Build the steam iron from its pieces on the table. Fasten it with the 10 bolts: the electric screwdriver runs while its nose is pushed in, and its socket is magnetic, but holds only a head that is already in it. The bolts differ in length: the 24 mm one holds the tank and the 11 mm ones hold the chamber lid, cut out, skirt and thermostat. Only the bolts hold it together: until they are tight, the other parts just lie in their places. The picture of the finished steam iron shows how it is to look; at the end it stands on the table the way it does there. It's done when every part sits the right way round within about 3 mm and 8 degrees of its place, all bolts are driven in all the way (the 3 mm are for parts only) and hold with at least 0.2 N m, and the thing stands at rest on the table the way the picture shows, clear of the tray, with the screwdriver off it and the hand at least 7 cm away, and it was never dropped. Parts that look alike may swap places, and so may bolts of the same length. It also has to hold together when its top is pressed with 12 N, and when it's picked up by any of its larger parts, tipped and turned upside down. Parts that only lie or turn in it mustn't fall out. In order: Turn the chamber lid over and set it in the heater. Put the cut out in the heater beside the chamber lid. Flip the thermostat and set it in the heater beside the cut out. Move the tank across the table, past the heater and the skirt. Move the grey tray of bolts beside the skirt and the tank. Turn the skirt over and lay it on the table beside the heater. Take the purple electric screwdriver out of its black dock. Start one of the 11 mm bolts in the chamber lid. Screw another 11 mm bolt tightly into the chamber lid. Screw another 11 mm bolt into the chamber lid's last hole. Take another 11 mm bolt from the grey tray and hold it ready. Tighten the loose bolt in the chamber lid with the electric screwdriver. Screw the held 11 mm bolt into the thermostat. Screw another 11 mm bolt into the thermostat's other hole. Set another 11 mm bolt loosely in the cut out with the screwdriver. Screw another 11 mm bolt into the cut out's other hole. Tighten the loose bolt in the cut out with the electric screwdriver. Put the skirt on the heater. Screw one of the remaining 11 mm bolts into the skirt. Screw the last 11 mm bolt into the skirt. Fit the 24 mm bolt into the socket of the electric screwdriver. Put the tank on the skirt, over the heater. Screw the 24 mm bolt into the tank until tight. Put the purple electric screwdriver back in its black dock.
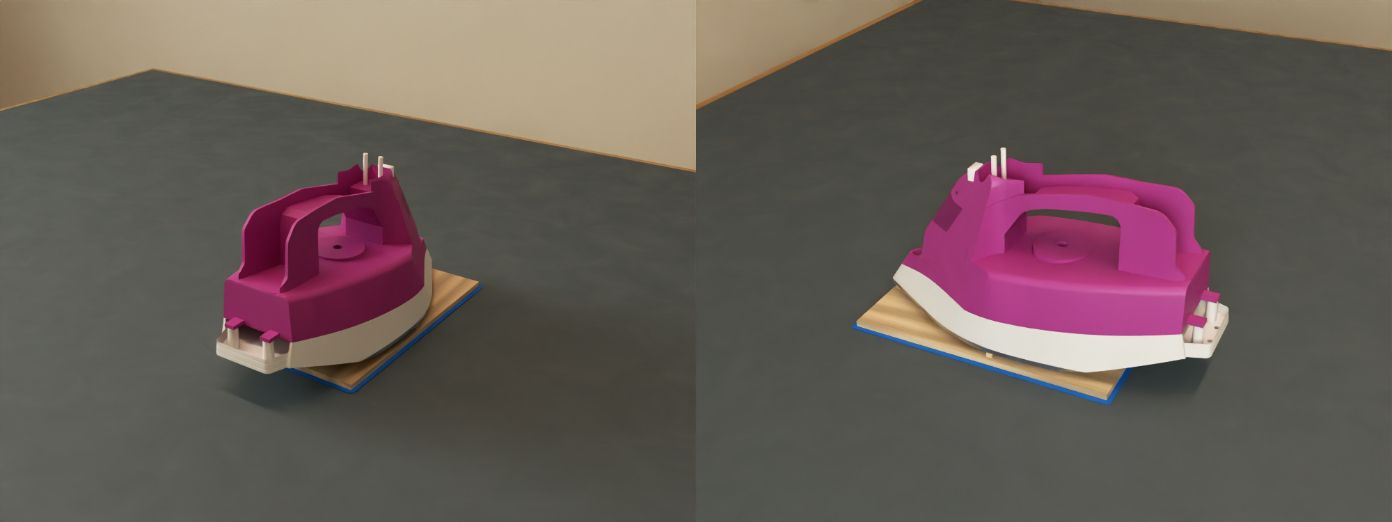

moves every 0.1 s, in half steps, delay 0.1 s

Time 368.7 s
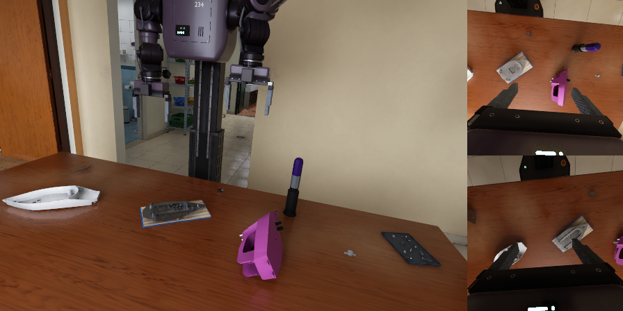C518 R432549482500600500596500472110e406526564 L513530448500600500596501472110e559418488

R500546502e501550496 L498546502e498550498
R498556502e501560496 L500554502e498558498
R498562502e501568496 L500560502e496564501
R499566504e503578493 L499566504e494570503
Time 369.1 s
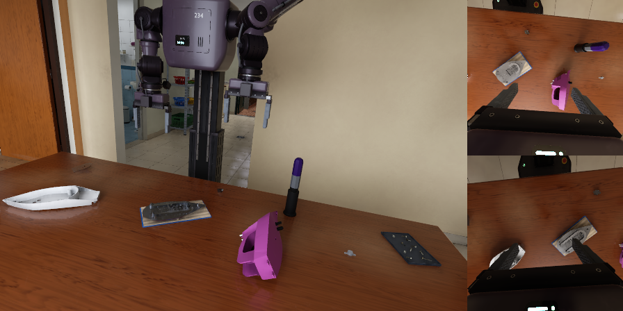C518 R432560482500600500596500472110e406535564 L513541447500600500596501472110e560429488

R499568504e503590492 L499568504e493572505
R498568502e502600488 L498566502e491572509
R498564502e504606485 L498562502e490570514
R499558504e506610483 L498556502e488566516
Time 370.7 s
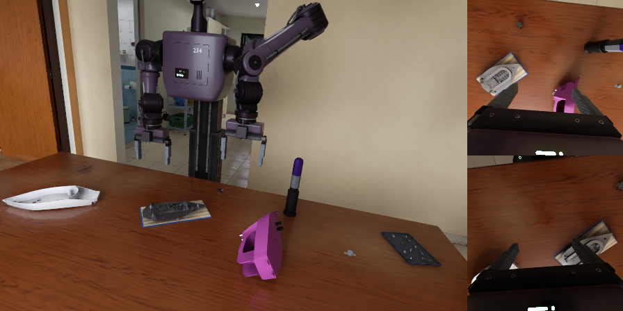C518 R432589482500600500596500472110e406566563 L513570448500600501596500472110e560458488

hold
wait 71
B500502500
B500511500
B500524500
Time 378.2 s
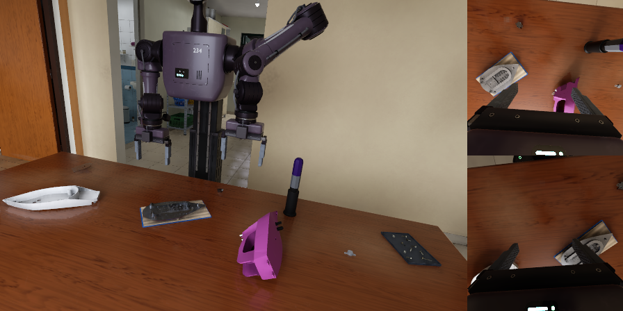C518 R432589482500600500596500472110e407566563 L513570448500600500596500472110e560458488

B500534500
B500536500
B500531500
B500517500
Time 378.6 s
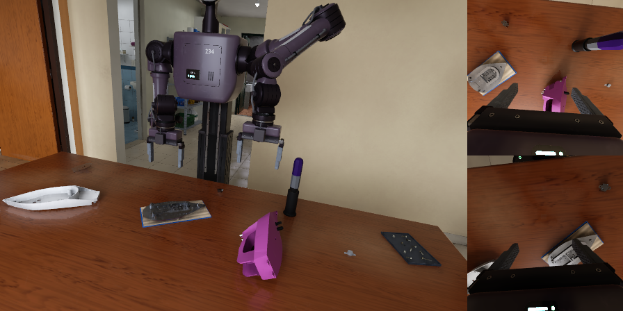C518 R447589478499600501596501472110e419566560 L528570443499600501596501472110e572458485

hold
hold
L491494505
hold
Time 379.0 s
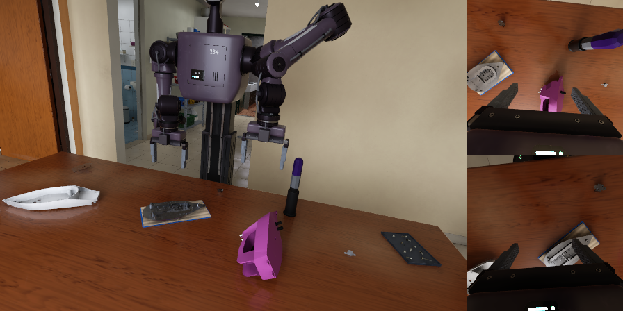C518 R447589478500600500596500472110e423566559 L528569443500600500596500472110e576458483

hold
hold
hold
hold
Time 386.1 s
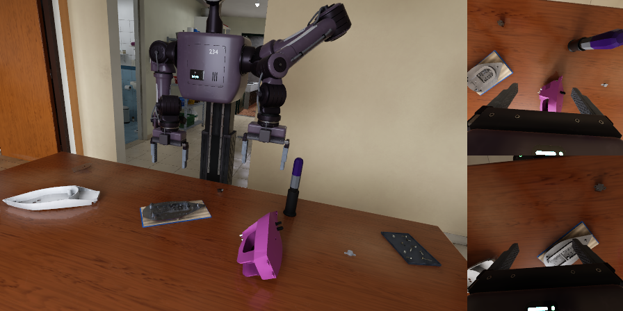C518 R448588477499600499597501474110e422566558 L529570443500600500596500472110e576458484

R489486451476468516500
R487480439471458520500
R488476429465450525500
R491472423464440531500
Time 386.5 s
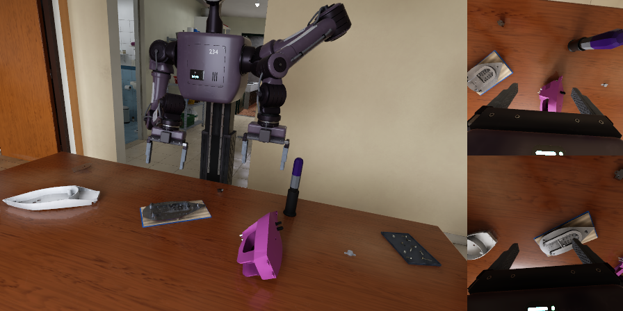C518 R446586466489597480599510497110e414565553 L529570443500600500596500472110e576458484

R493468422465432535500
R496470428465426539500
R495476436470422543500
R490486445477420548500
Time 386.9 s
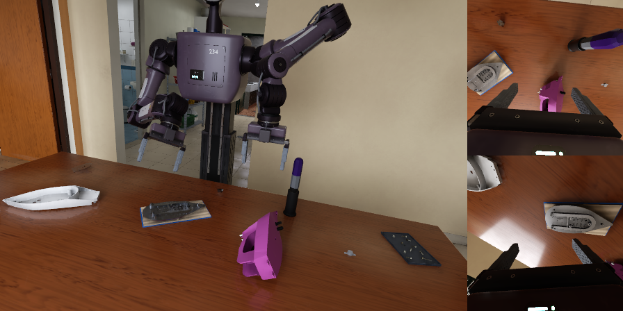C518 R445580448483584448584540537110e398558543 L529570443500600500596500472110e576458484

R480498458485418551500
R462512475493418551500e411424474
R442526492503420552500e413414482
R416536508514428553500e418408493
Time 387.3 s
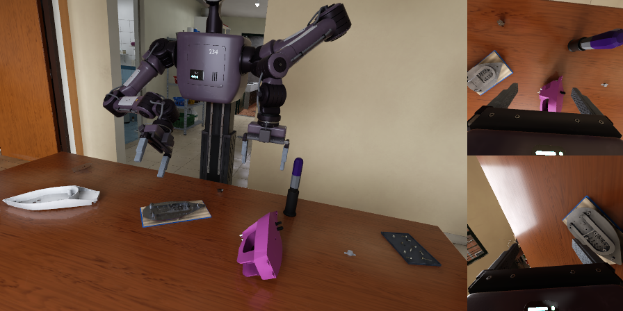C518 R441579439492572431528568567110e377543535 L529570443500600500596500472110e576458484

R391540526521436550500e426406505
R371538543529444544500e432404516
R355532559536452537500e441408525
R347522574541462531500e450414533
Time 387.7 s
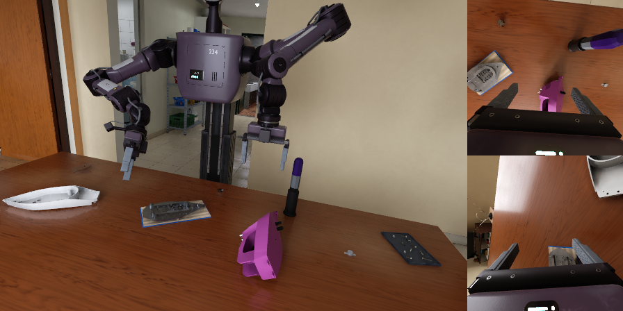C518 R418588443497579439467556576110e360523536 L529570443500600501596500472110e576458484

R349514588542472524500e459422540
R361502599541480516500e468430545
R374494605540486508500e477440548
R394488604539492503500e482452547
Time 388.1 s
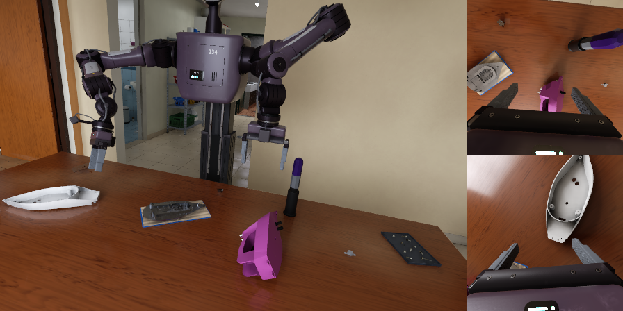C518 R386591462492593465441524577110e350505546 L529570443500600500596500472110e576458484

R415484599534496497500
R434484592527500494500e491470538
R451484580523502493500 Le498504498
R467484565519502493500
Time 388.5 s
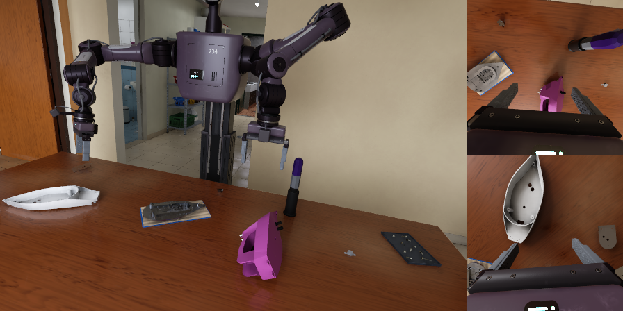C518 R366589483495599488438506578110e347496557 L529570443500600500596500472110e576458484

R479488549513502494500
R489494534509502495500
R496494515
hold
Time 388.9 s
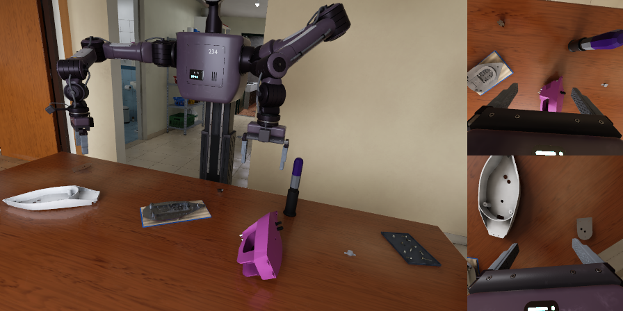C518 R360586495500600499439500579110e347493563 L529570443500600500596500472110e576458484

hold
hold
hold
hold
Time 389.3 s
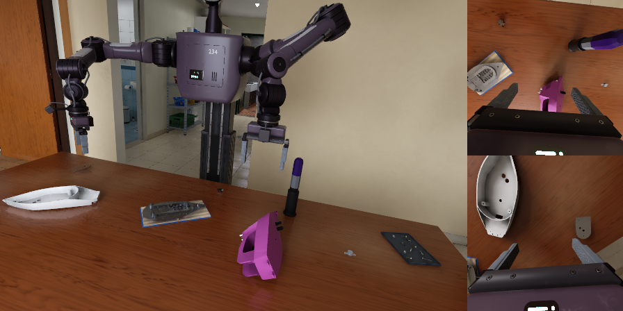C518 R360586495500600500439500579110e347493563 L529570443500600500596500472110e576458484

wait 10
R501488504
R499468506
R490472518500500500478
R474508542
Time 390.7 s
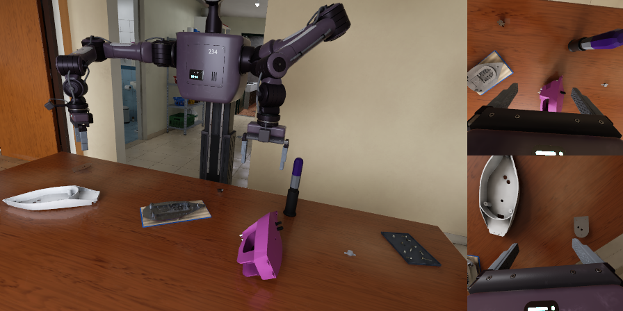C518 R360582496500600500439500579110e347493564 L529570443500600500596500472110e576458484

R460544560500500500467
R455560569
R457562569500498500462
R457564567
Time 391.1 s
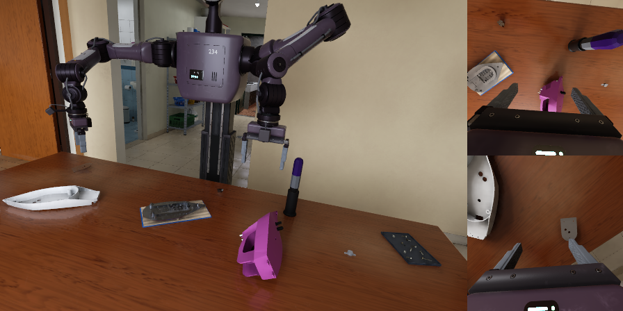C518 R351592508500600500439500579089e348493575 L529570443500600500596500472110e576458484

R458562563500500500485
R460558558
R468550547
R484540527
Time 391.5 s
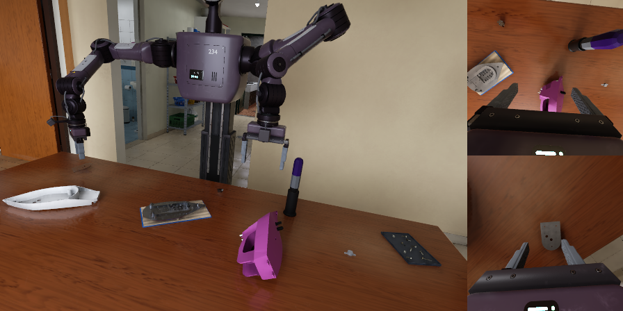C518 R342605522500600501438500579067e349493581 L529570443500600500596500472110e576458484

R495526509
R502512502
hold
hold
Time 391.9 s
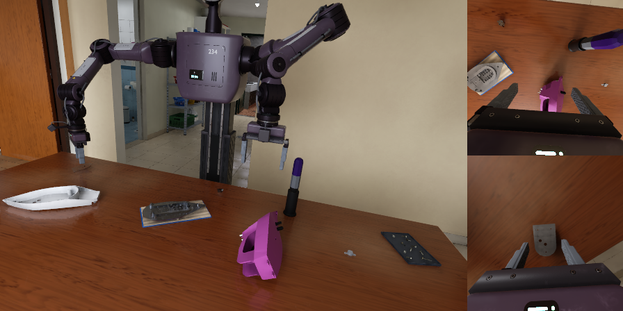C518 R340610523500600500438500579067e349494580 L529570443500600500596500472110e576458484

hold
hold
hold
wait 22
R502508502
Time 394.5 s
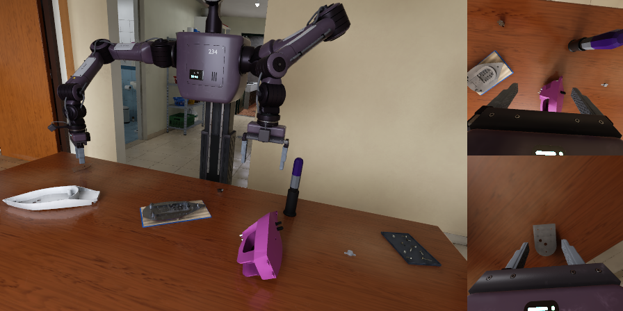C518 R340610523500600500438500579067e349494581 L529570443500600500596500472110e576458484

R502520502
R500528502
R500528500
R500524502
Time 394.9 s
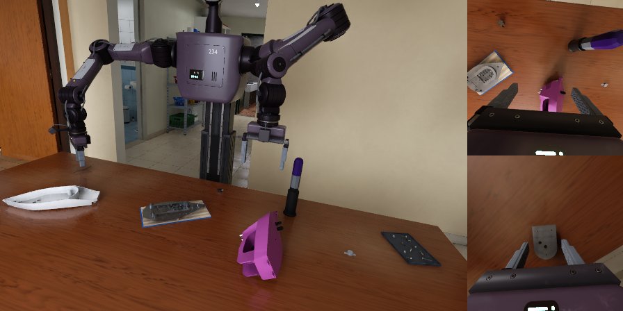C518 R340614523500600500438500579067e348495578 L529570443500600500596500472110e576458484

R502520502
R502512502498502502500
R502504502
R502498502500500500500
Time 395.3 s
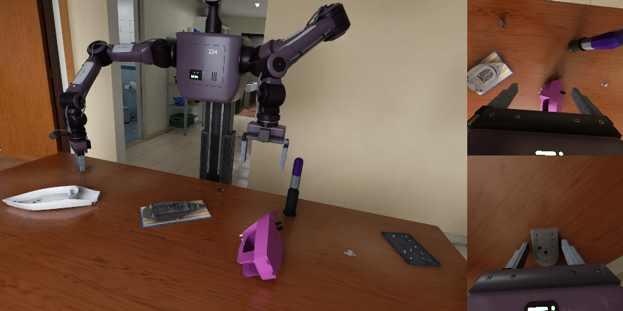C518 R340619523500600500439500579067e348496576 L529570443500600500596500472110e576458484

R502498500500500500460
R500498500500500500460
R500498502500500500460
R502498502500500500460
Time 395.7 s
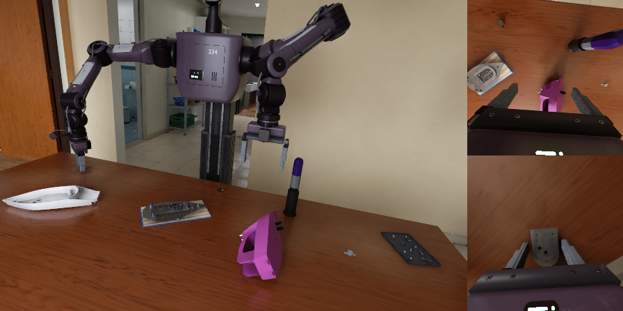C518 R340619523500600500439500579062e348497575 L529570443500600500596500472110e576458484

R502498502500500500490
R502498502500500500490
R502498502500500500490
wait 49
L504498499
L506496499500504502500
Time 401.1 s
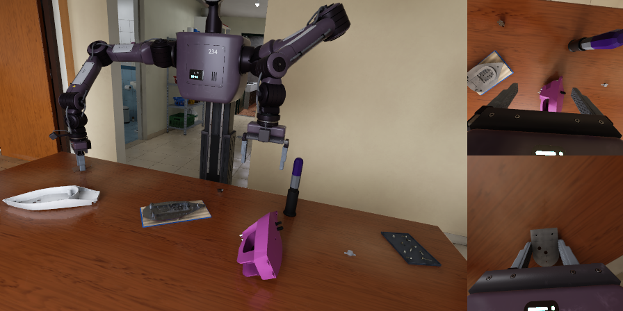C518 R340619524500600500439500579053e348497575 L529570443500600500596500472110e576458484

L510494499501506504500
L512494496499508506500
L515494494499510506500e510498511
L517492492499512508500
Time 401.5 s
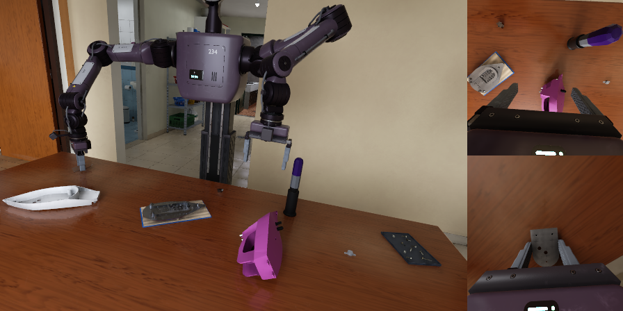C518 R340619524500600500439500579053e348497575 L530569442496600500594504467110e578458486

R500498500 L519488491497516510500e515498518
L519488491498518512500
L519488491496520515500
L519488491494522517500e524508525
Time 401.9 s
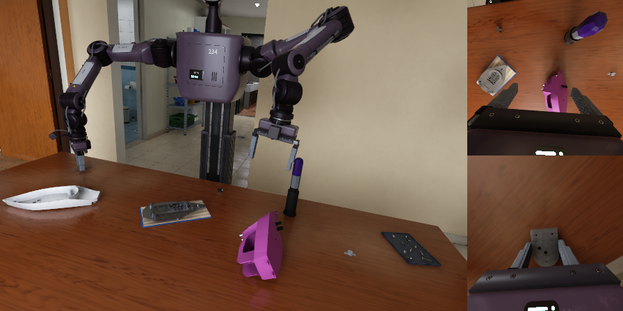C518 R340619523500600500439500579053e348496575 L534566440488599500589511456110e582458490

R502498502 L519488491492526517500
L517488492491530520500
L513488492489532522500
L511488490485534524500e524518529
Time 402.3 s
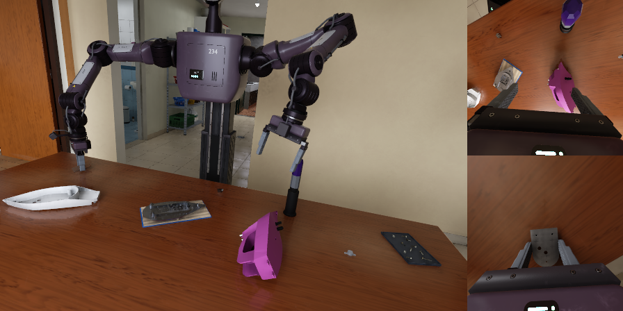C518 R340619523500600500439500579053e348496575 L538564437473596498576519437110e589461497

L507488491481536525500
L501490494477540525500
L495490493474542528500e526540527
L489490493470544531500
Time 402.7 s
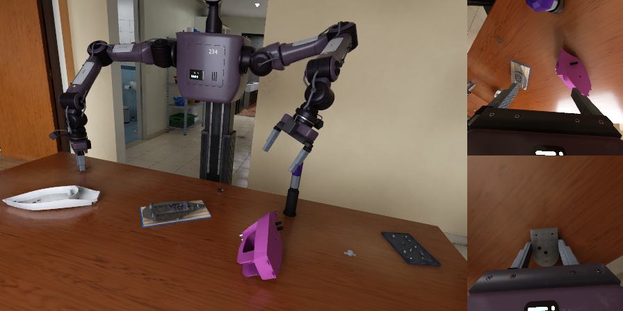C518 R340619523500600500439500579053e348497575 L538562435454589495550521416110e595466504

L483490494464546531500e521548519
L475490493458546530500e521554517
L467490495454546531500e516558510
L461488495450548531500e511558505
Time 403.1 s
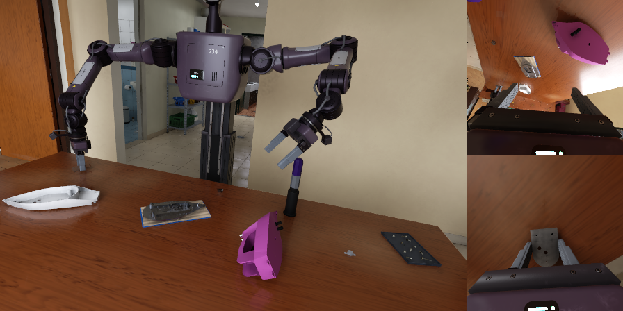C518 R340619523500600500439500579053e348496575 L533560433432573491514501401110e600476509

L455486494446548532500
L447486497442546533500
L443480498438544531500
L437478499434544532500e493564483
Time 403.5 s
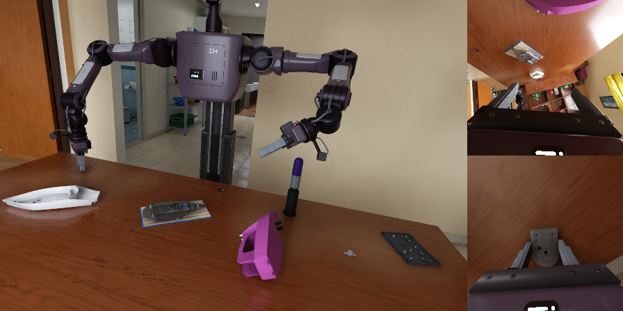C518 R340619523500600500439500579053e348496575 L523557431414551493484460410110e601488509

L433474499430542532500
L420466503418546536500
L424468507424540533500e477546463
L430470508428536531500
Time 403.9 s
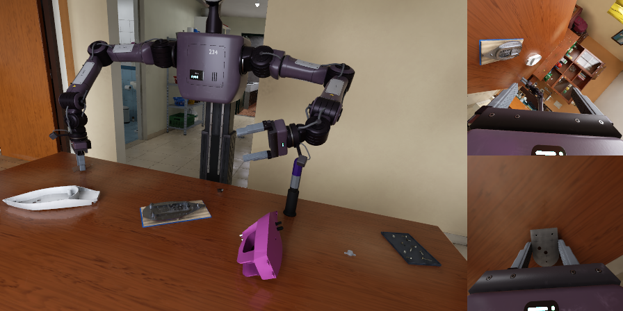C518 R340619523500600500439500579053e348497575 L508551431404527502476416451110e599500504

L431468510428532531500e472530458
L434468516428530533500
L436464517428530533500e469518454
Re500500498 L438468521432528532500
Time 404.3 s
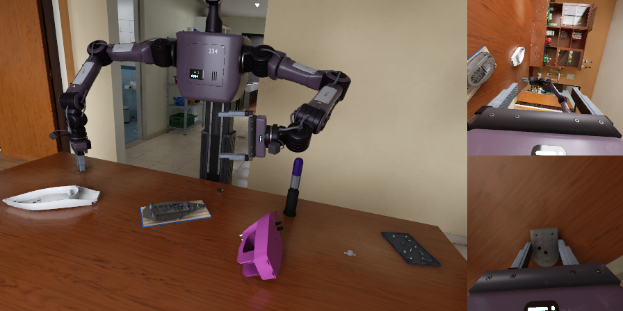C518 R340619523500600500439500579053e348496575 L492544434402508517494400508110e593507496

L444468520434524532500
L449470521436524531500
L453472523437522529500
L459472524441520529500
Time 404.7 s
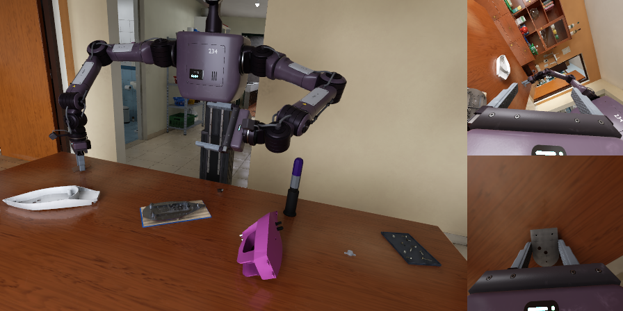C518 R340619523500600500439500579053e348496575 L480538438406498535522418553110e586508486

L465476523445520528500
L469478521449520527500
L473480520455518527500
L477482520459516524500
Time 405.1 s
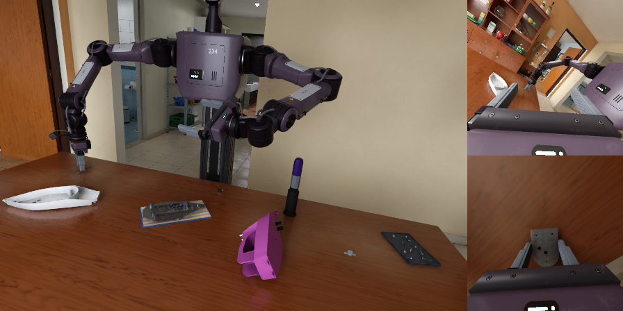C518 R340619523500600500439500579053e348496575 L472533442414496550546452575110e579506478

L482484519463514521500
L486486516466514519500
L488488514470512516500
L491490509476510516500
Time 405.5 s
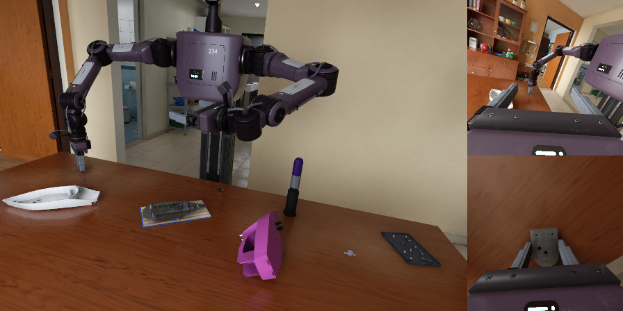C518 R340619523500600500439500579053e348496575 L467530446420498560560482578110e573502473

L495492509482508513500
L497494508485506510500
L499496508489506506500
L501498504494504503500
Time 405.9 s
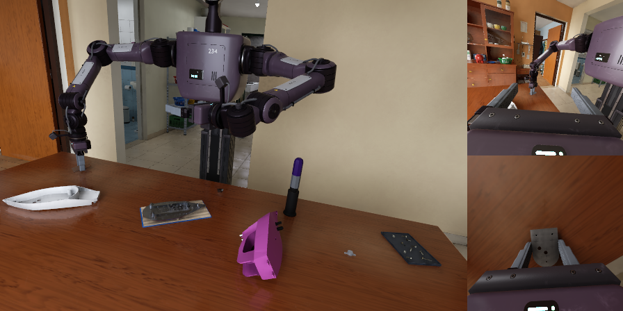C518 R340619523500600500439500579053e348496575 L466528447424499565565498576110e570499471

hold
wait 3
L503498504
hold
hold
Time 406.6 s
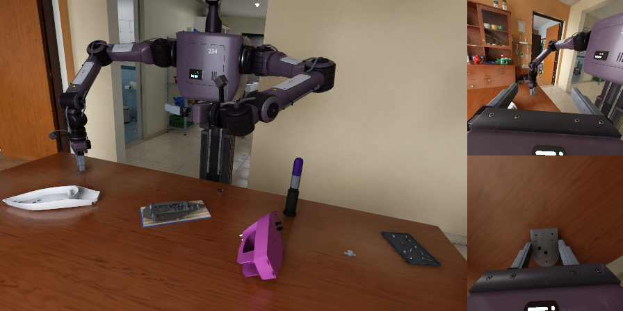C518 R340619523500600500439500579053e348496575 L465528447425500566566499575110e570499470

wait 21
R502496502 L502500500498500500485
R502484502 L501516494
R502472502 L502538488500500502460
R502470502 L501560482500500502460
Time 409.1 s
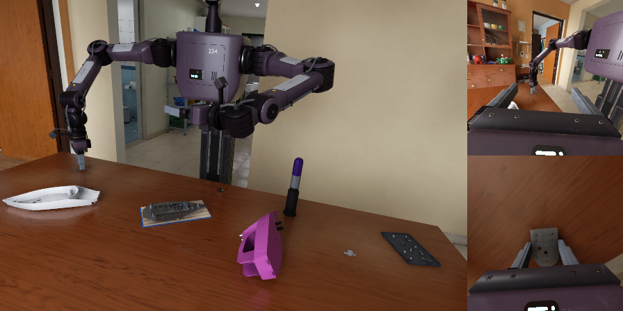C518 R340617524500600500439500579053e348496576 L465531446425500566566500575110e569499469

R502472500 L501576476500500500460
R502464500498500500500 L500586472500500500460
R509454495496500499500 L500590470500500500460
R536456473489500492500 L500590472498500500472
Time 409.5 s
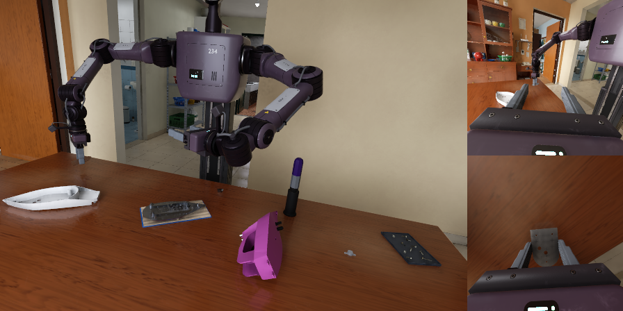C518 R340610523500600499439501579053e349494580 L465548440425499566566500575060e560506466

R566466452479500483500 L500590472498498500468
R577474443475500481500 L498584472
R575478445475500481500 L497576476
R575480445475502481500 L485562492
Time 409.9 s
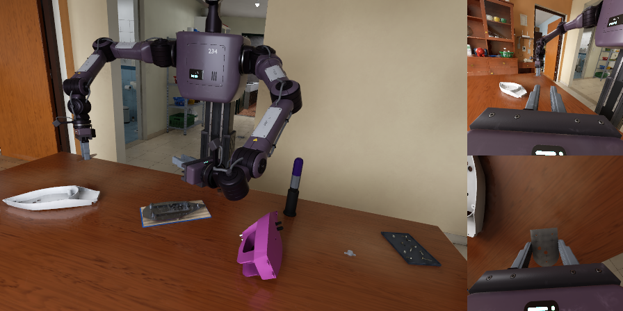C518 R354603513511598484440519578053e350492585 L464568433424500566566501576021e545518465

R580478440473502480500 L464542519
R584474436471500478500 L456520534
R588472435470500476500 L466506533
R587470433471502478500 L481500523
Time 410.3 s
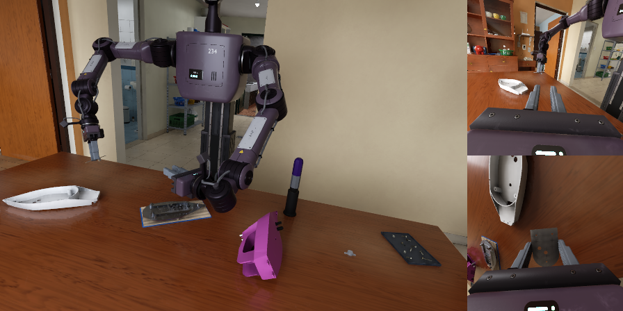C518 R371599499526590465446544572053e350492585 L456576437424500566566501576021e534525467

R587470433469502478500
R585472433469502478500
R586472435469500478500
R586472437471500478500 L500498502
